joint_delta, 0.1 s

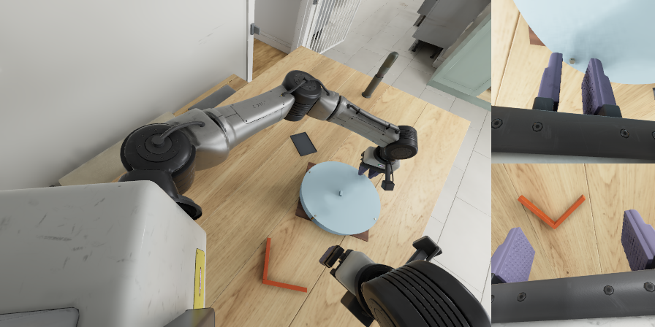R joints 84 14 -78 123 81 -98 67, 362 38 274, 13 11 -98, 64 -77 0, 94. L joints 76 41 -92 68 84 -76 -91, 627 343 81, 0 -1 -100, -89 46 -1, 24. Torso joints 554. Base. Camera 165 66 686, 4 49 -87, 100 -8 0

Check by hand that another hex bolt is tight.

L498499500498499502500500 B500500500
